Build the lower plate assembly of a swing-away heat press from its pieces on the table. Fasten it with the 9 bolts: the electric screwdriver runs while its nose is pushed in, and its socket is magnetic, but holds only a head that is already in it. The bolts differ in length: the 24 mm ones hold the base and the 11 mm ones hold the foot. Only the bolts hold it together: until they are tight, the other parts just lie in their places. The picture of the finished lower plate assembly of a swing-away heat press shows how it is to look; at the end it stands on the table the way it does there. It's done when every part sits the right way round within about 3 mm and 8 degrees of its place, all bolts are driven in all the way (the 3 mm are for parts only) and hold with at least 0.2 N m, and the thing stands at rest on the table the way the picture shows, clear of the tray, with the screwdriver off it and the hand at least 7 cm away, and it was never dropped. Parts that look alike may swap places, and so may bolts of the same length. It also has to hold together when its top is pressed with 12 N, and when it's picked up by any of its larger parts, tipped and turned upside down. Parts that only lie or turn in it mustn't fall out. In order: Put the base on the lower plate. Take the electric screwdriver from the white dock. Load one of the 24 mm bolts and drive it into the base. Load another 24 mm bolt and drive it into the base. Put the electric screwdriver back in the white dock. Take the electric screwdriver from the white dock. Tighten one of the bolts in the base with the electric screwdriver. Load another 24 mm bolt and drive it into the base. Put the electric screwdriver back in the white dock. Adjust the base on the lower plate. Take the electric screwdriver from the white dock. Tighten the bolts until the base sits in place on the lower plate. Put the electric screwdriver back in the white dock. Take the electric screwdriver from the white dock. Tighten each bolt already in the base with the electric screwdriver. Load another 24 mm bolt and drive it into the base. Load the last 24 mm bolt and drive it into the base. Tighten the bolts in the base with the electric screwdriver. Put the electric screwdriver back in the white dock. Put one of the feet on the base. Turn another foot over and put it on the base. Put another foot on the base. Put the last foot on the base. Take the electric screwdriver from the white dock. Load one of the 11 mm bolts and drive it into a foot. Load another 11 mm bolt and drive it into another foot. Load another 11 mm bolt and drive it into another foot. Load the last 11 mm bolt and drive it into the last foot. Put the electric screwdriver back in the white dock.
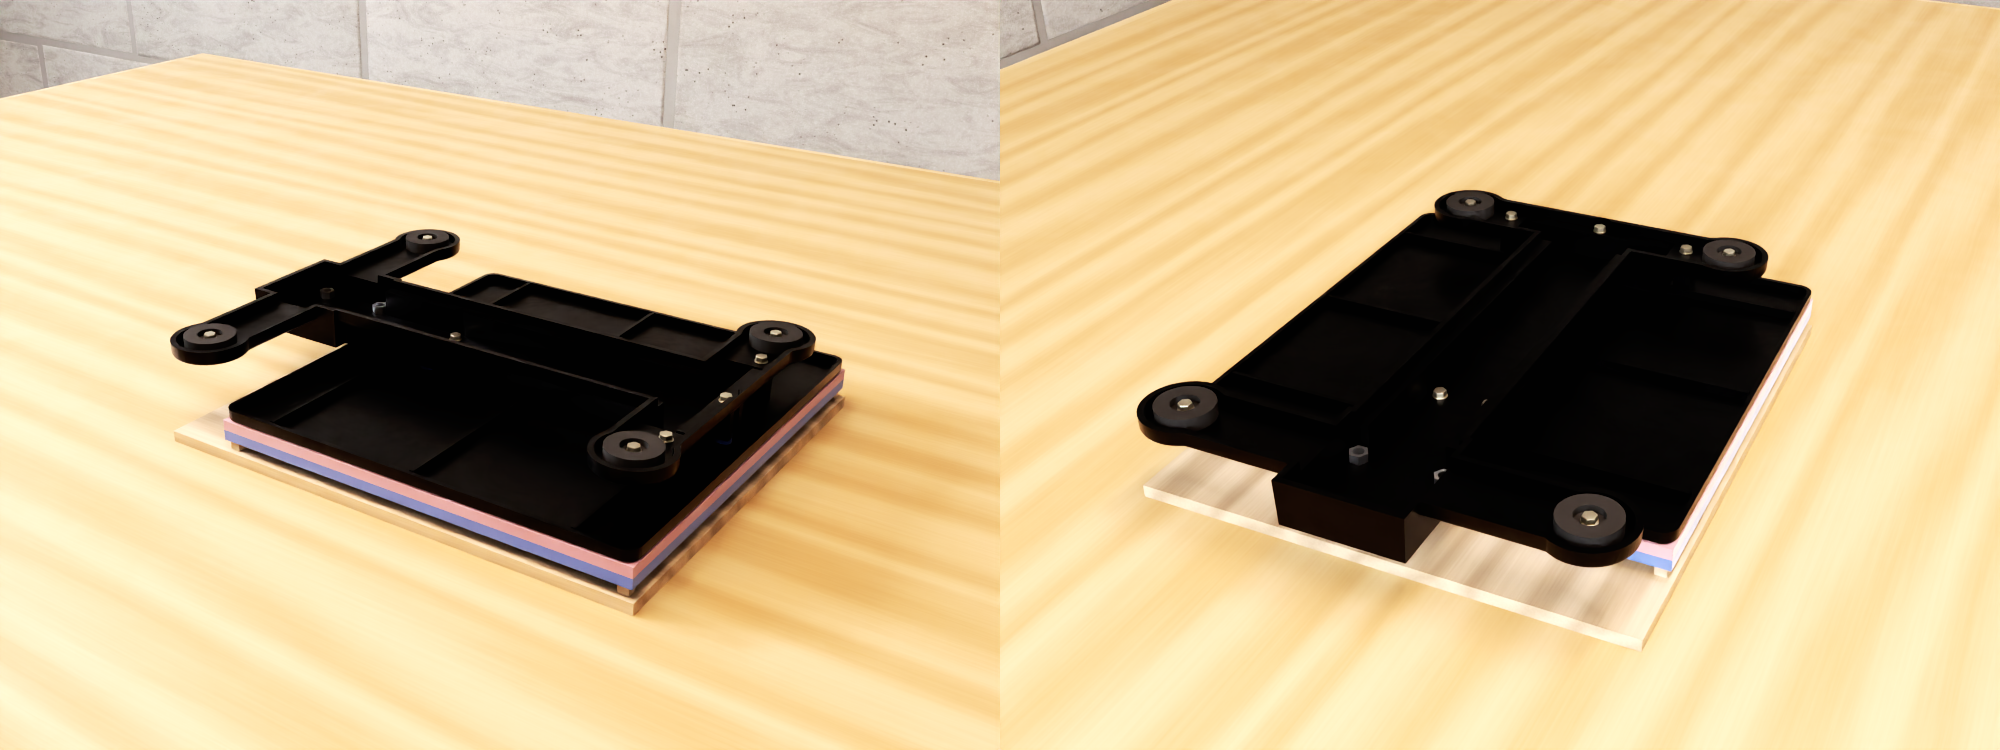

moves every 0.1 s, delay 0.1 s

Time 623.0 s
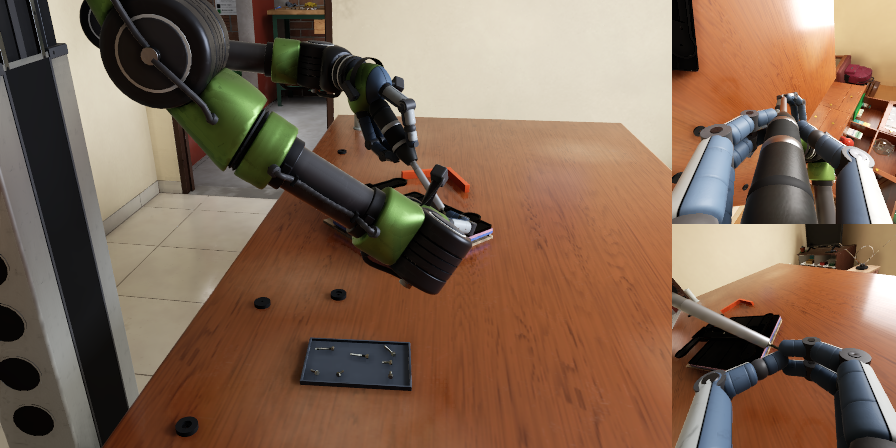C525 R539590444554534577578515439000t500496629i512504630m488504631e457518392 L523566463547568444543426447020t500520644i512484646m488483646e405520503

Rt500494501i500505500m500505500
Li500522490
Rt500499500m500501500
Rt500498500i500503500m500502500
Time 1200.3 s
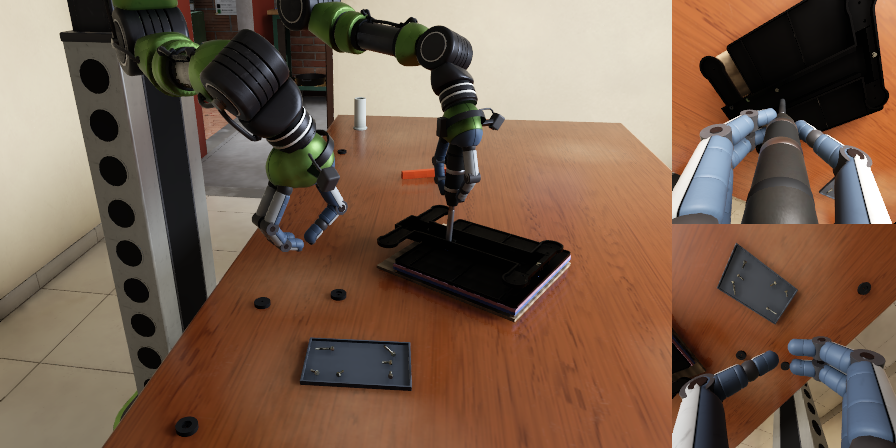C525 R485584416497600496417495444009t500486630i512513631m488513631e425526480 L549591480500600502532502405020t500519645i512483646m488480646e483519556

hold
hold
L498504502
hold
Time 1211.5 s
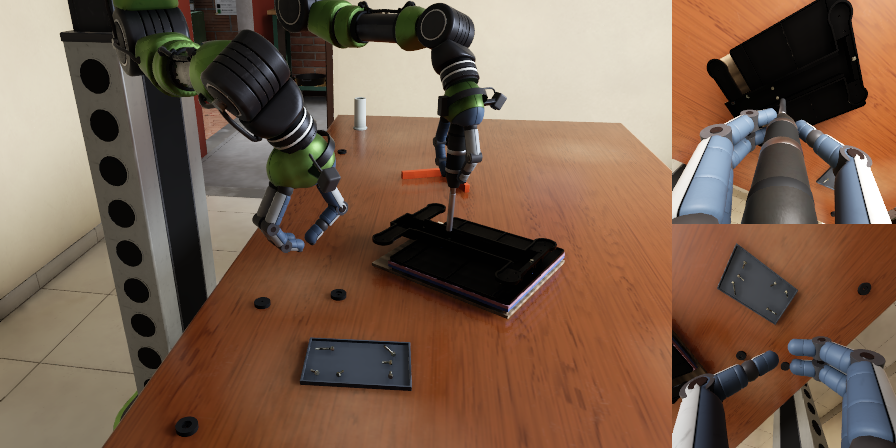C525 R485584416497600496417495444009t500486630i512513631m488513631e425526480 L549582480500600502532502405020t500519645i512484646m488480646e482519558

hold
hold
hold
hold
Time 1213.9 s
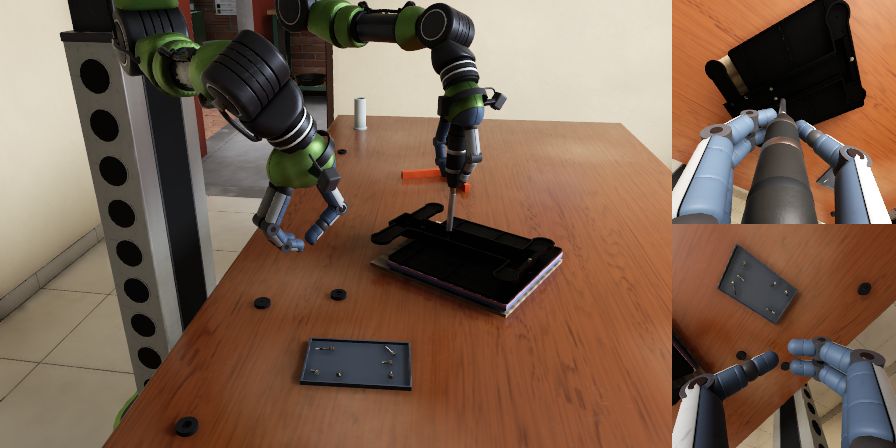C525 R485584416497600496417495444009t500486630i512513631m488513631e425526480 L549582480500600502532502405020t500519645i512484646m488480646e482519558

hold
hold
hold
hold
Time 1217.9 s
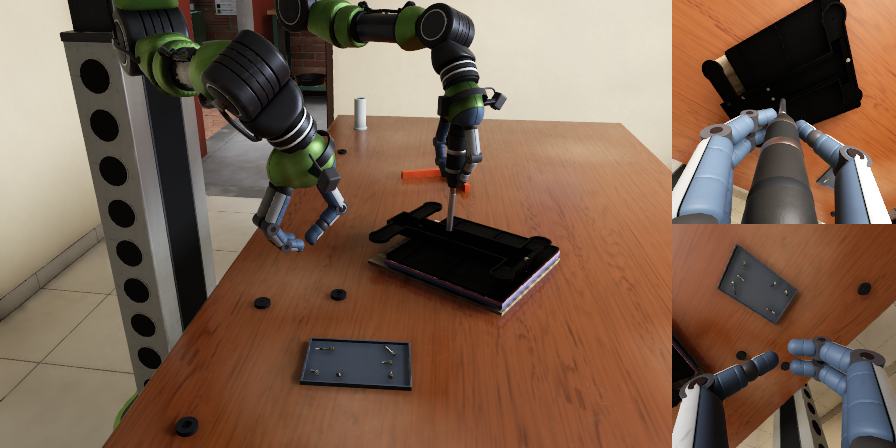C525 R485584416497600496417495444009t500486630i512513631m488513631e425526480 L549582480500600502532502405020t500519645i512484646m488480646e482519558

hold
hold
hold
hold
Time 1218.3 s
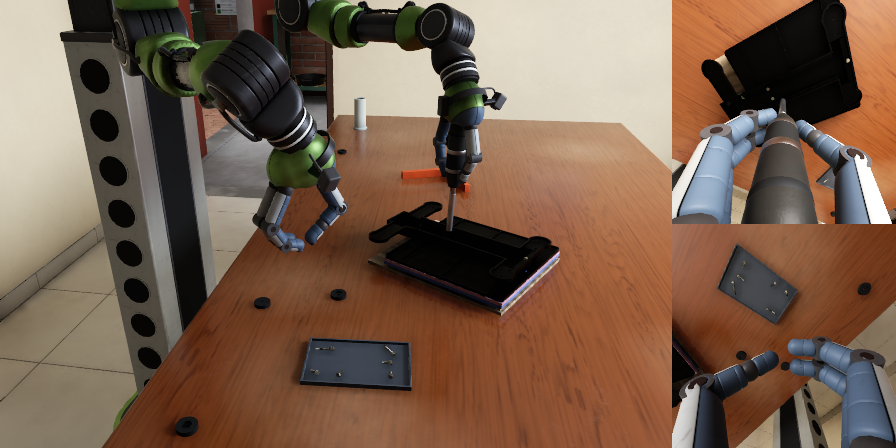C525 R485584416497600496417495444009t500486630i512513631m488513631e425526480 L549582480500600502532502405020t500519645i512484646m488480646e482519558

hold
hold
hold
hold
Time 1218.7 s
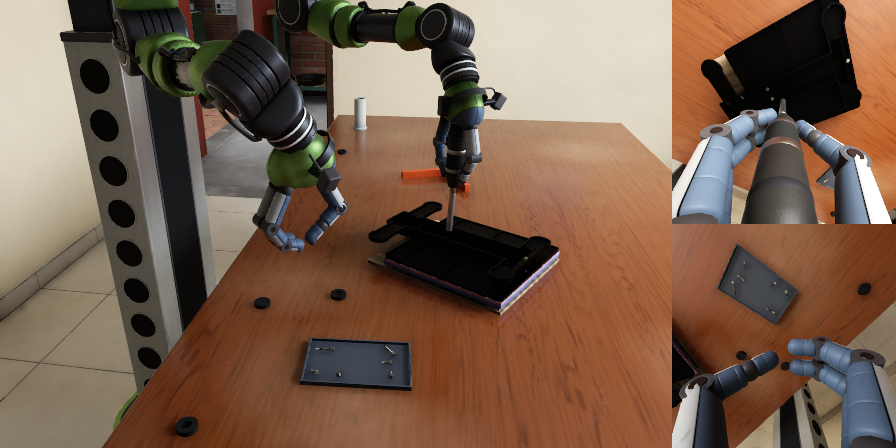C525 R485584416497600496417495444009t500486630i512513631m488513631e425526480 L549582480500600502532502405020t500519645i512484646m488480646e482519558

hold
hold
hold
hold
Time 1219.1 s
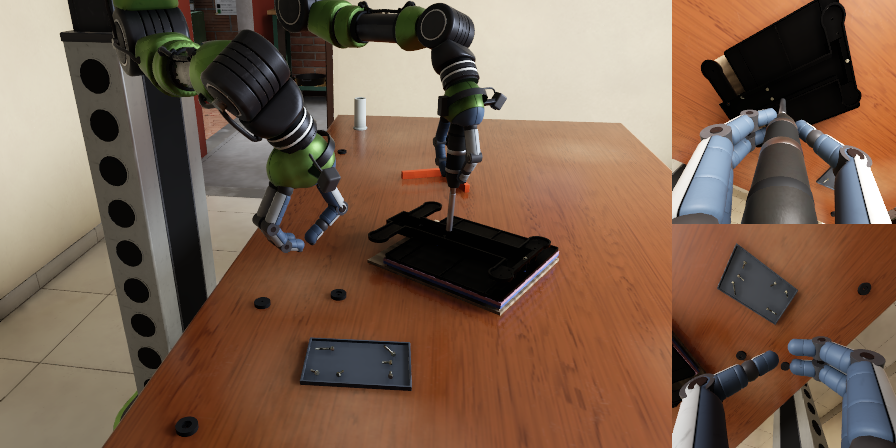C525 R485584416497600496417495444009t500486630i512513631m488513631e425526480 L549582480500600502532502405020t500519645i512484646m488480646e482519558

hold
hold
hold
hold
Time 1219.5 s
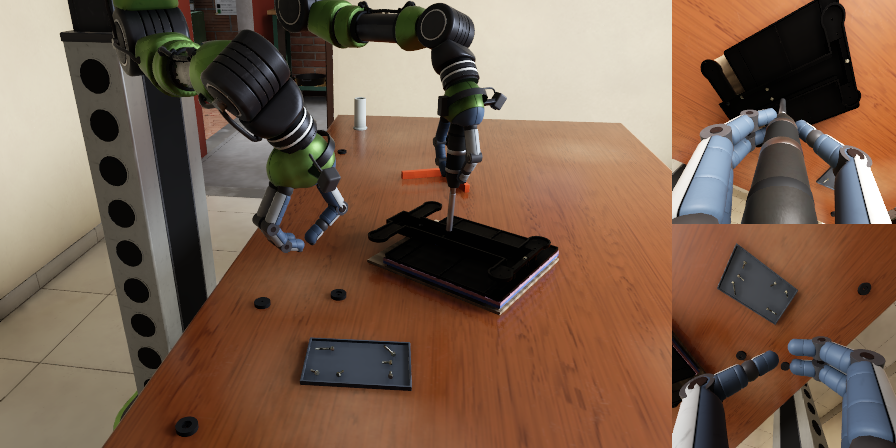C525 R485584416497600496417495444009t500486630i512513631m488513631e425526480 L549582480500600502532502405020t500519645i512484646m488480646e482519558

hold
hold
hold
hold
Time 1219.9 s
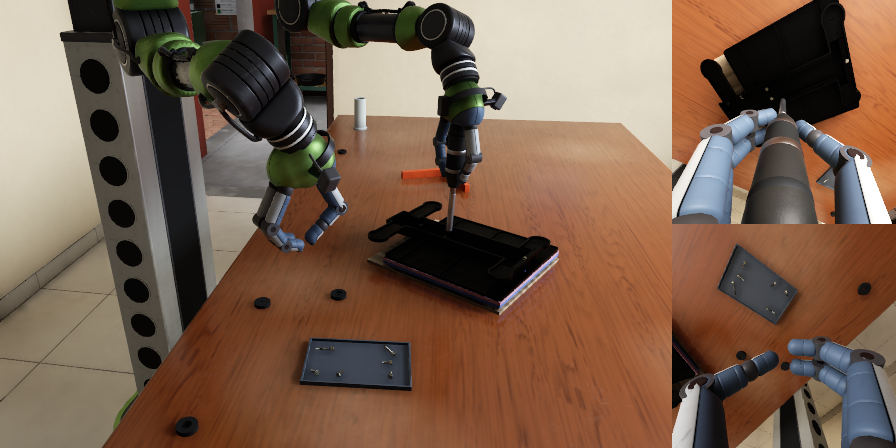C525 R485584416497600496417495444009t500486630i512513631m488513631e425526480 L549582480500600502532502405020t500519645i512484646m488480646e482519558

hold
hold
hold
hold
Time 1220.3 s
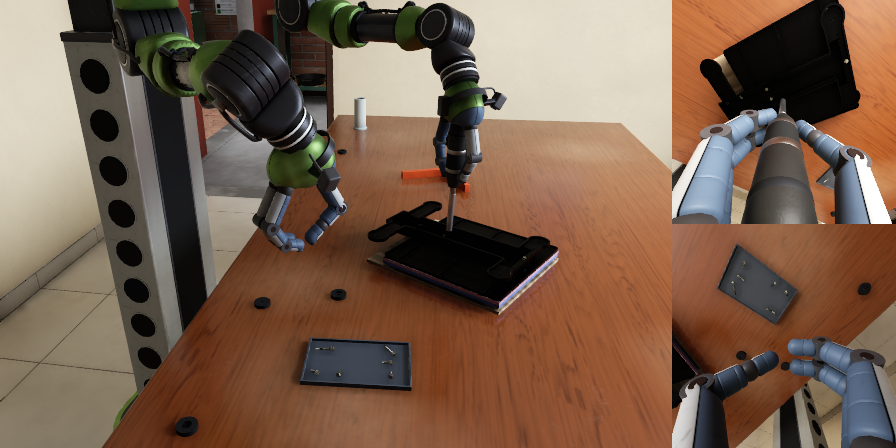C525 R485584416497600496417495444009t500486630i512513631m488513631e425526480 L549582480500600502532502405020t500519645i512484646m488480646e482519558

hold
hold
hold
hold
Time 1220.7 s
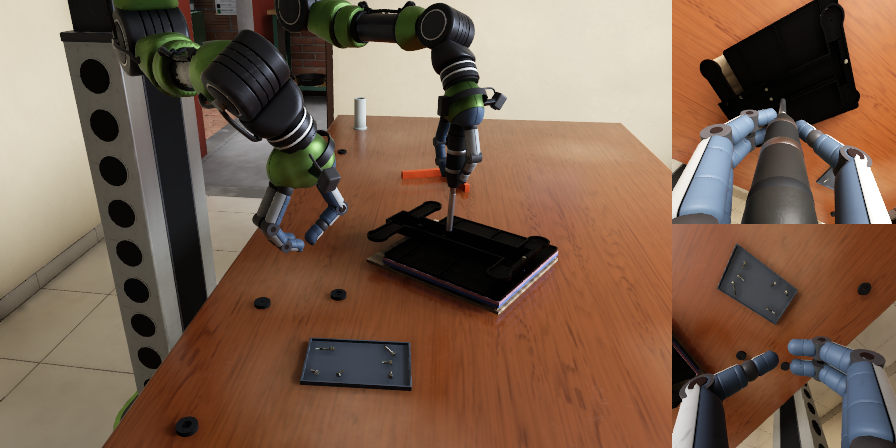C525 R485584416497600496417495444009t500486630i512513631m488513631e425526480 L549582480500600502532502405020t500519645i512484646m488480646e482519558

hold
hold
hold
hold
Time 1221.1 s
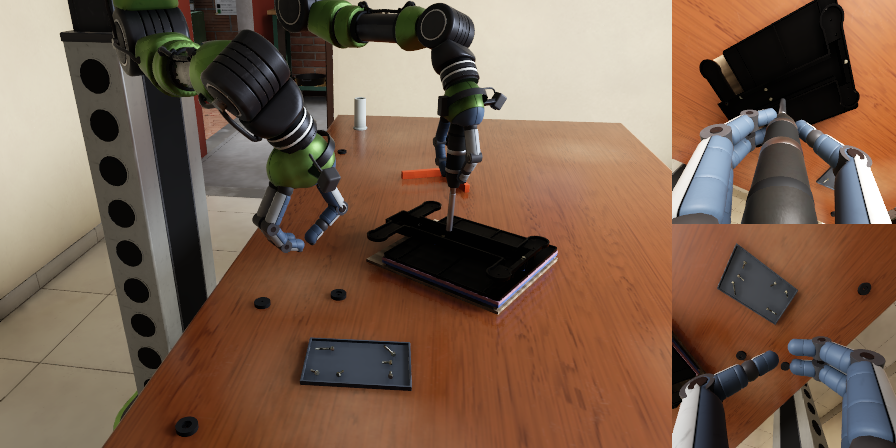C525 R485584416497600496417495444009t500486630i512513631m488513631e425526480 L549582480500600502532502405020t500519645i512484646m488480646e482519558

hold
hold
hold
hold
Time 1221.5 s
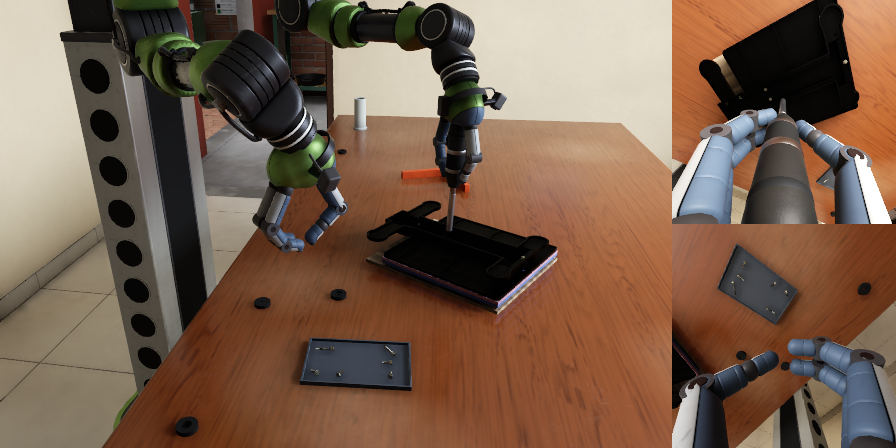C525 R485584416497600496417495444009t500486630i512513631m488513631e425526480 L549582480500600502532502405020t500519645i512484646m488480646e482519558

hold
hold
hold
hold
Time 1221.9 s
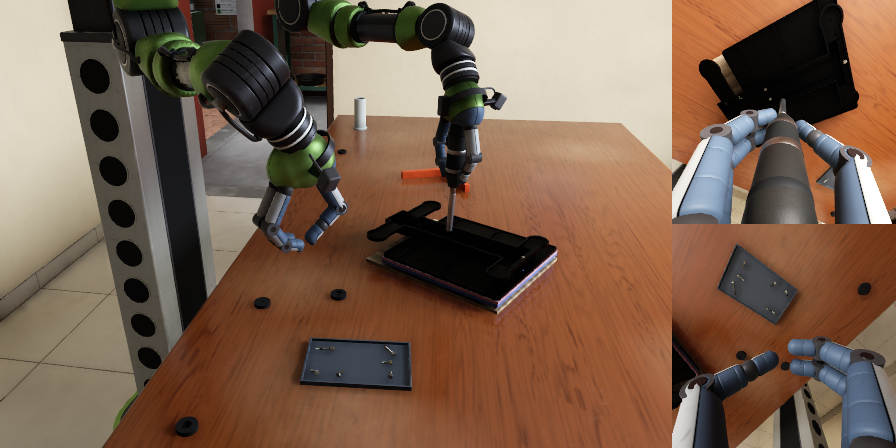C525 R485584416497600496417495444009t500486630i512513631m488513631e425526480 L549582480500600502532502405020t500519645i512484646m488480646e482519558

hold
hold
hold
hold
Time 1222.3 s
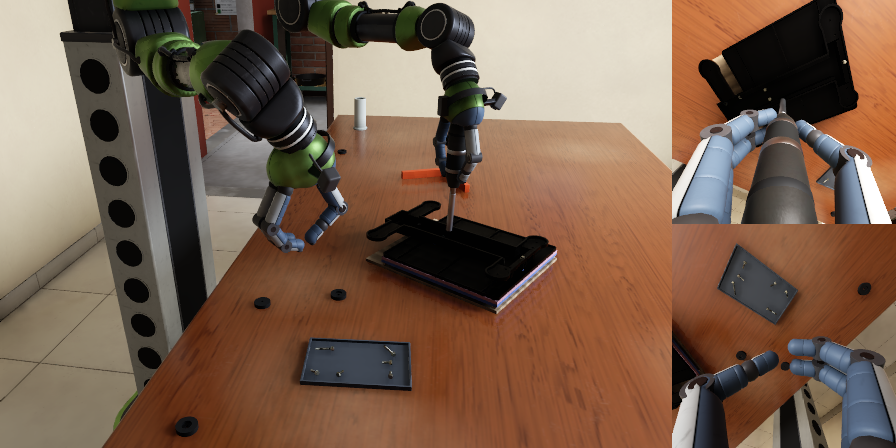C525 R485584416497600496417495444009t500486630i512513631m488513631e425526480 L549582480500600502532502405020t500519645i512484646m488480646e482519558

hold
hold
hold
hold
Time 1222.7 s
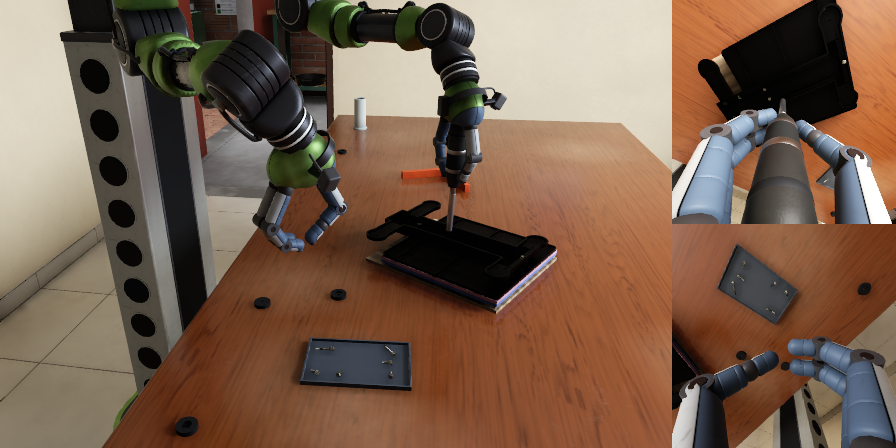C525 R485584416497600496417495444009t500486630i512513631m488513631e425526480 L549582480500600502532502405020t500519645i512484646m488480646e482519558

hold
hold
hold
hold
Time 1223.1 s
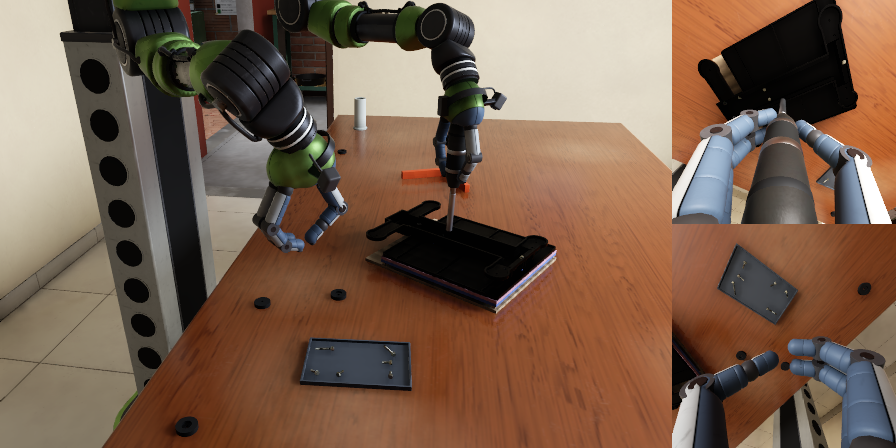C525 R485584416497600496417495444009t500486630i512513631m488513631e425526480 L549582480500600502532502405020t500519645i512484646m488480646e482519558

hold
hold
hold
hold
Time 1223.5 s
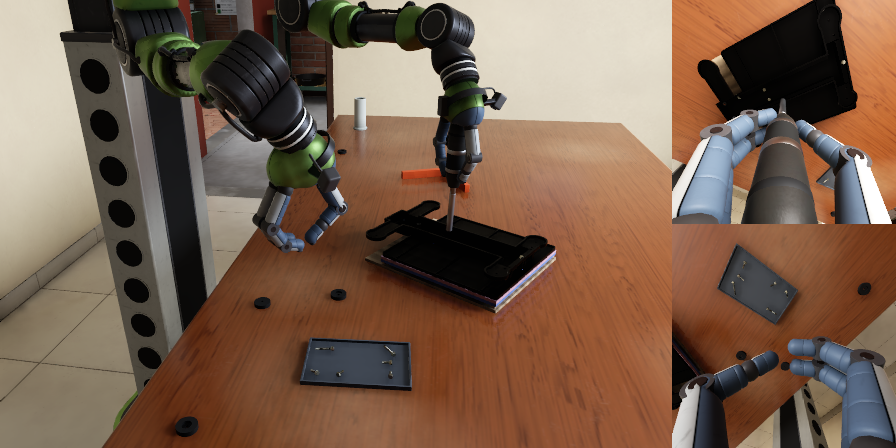C525 R485584416497600496417495444009t500486630i512513631m488513631e425526480 L549582480500600502532502405020t500519645i512484646m488480646e482519558

hold
hold
hold
hold
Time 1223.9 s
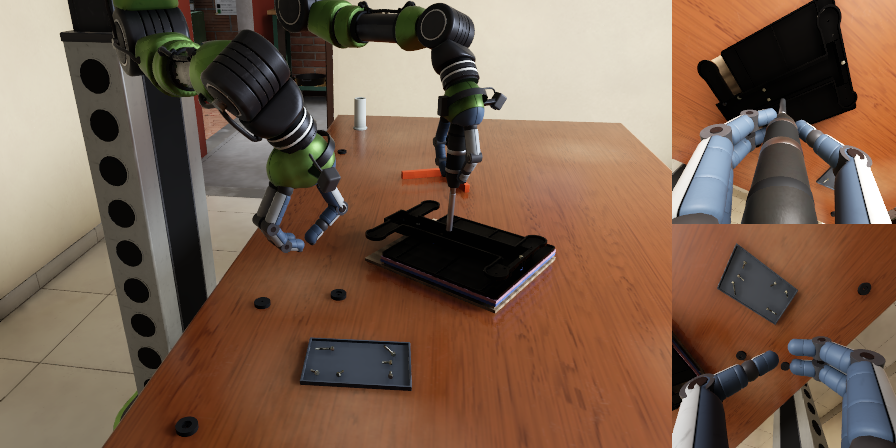C525 R485584416497600496417495444009t500486630i512513631m488513631e425526480 L549582480500600502532502405020t500519645i512484646m488480646e482519558

hold
hold
hold
hold
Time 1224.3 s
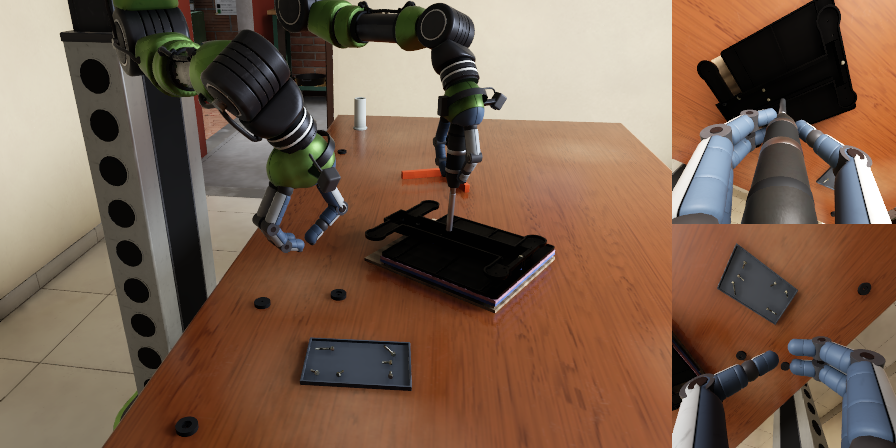C525 R485584416497600496417495444009t500486630i512513631m488513631e425526480 L549582480500600502532502405020t500519645i512484646m488480646e482519558

hold
hold
hold
hold
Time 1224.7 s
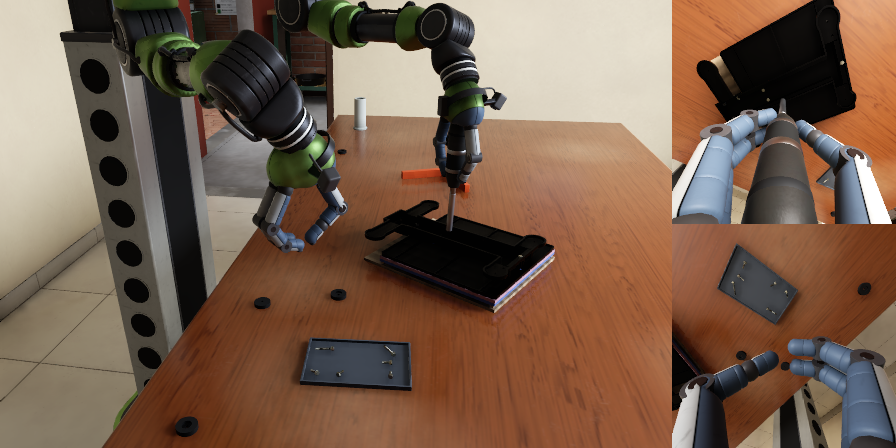C525 R485584416497600496417495444009t500486630i512513631m488513631e425526480 L549582480500600502532502405020t500519645i512484646m488480646e482519558

hold
hold
hold
hold
